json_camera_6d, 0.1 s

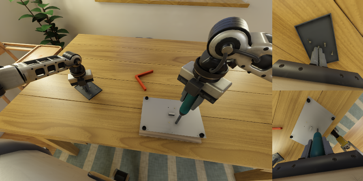R 172 37 380, 0 64 77, 62 60 -51, 31. L -285 -5 682, 0 64 77, 94 -26 22, 2. Base. Head 18 50. Camera 534, 0 -64 -77
{"right": {"position": [0.172, 0.037, 0.380], "rotation": [0.787, -0.473, 0.395, 0.616, 0.601, -0.508], "gripper": 0.031}, "left": {"position": [-0.285, -0.005, 0.682], "rotation": [-0.344, -0.722, 0.600, 0.939, -0.265, 0.219], "gripper": 0.002}, "base": [0.000, 0.000, 0.000], "head": [0.312, 0.873]}

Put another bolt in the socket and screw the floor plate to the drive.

{"right": {"position": [0.171, 0.037, 0.380], "rotation": [0.788, -0.472, 0.396, 0.616, 0.602, -0.508], "gripper": 0.021}, "left": {"position": [-0.284, -0.009, 0.677], "rotation": [-0.344, -0.722, 0.600, 0.939, -0.264, 0.220], "gripper": 0.000}, "base": [0.000, 0.000, 0.000], "head": [0.311, 0.872]}
